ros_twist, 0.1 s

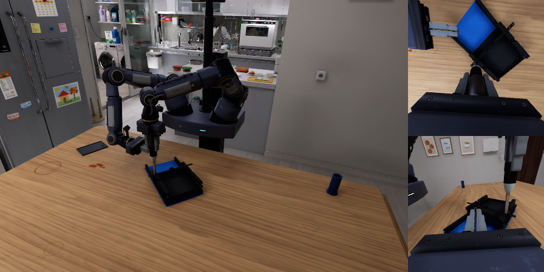R 451 -95 115, 0 100 -9, 100 0 0, 3. L 552 -22 206, 0 0 -100, 1 100 0, 32. Base. Camera 1300 501 723, -83 -32 -46, -37 93 3

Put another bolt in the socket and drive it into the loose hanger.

right_twist: {linear: {x: 0.000, y: 0.000, z: 0.000}, angular: {x: 0.00, y: 0.00, z: 0.00}}
right_gripper: {position: 0.005}
left_twist: {linear: {x: 0.000, y: 0.000, z: 0.024}, angular: {x: 0.00, y: 0.00, z: 0.00}}
left_gripper: {position: 0.022}
cmd_vel: {linear: {x: 0.000, y: 0.000}, angular: {z: 0.00}}
